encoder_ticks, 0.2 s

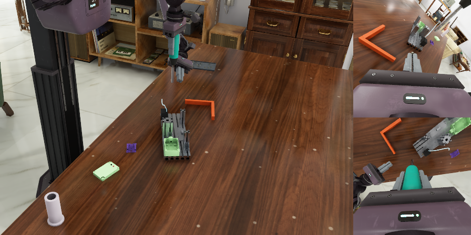R joints 116 -1 -111 93 -68 25 8, 428 67 298, 0 -1 -100, -8 -100 1, 36. L joints 60 70 -119 96 15 35 -98, 416 196 107, 32 -87 -38, -74 -48 47, 2. Torso joints 801. Base. Camera 901 -1229 873, -27 79 -54, 93 35 4
3364,2042,790,3103,1271,2328,2138,36,2734,2844,689,3142,2216,2446,928,2,801,0,0,2048

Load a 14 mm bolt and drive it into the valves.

3359,2033,791,3096,1275,2324,2143,26,2698,2770,665,3126,2365,2439,804,0,801,0,0,2048
